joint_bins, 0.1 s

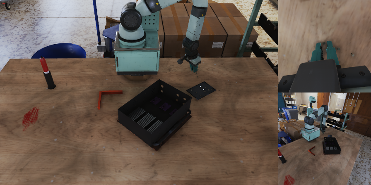R joints -87 56 -2 128 -34 -23 -3, -11 370 16, -18 28 -94, 84 54 0, 14. Camera 1176 1 897, -74 1 -67, 1 100 0

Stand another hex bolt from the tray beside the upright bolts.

129 126 129 129 127 130 128 58
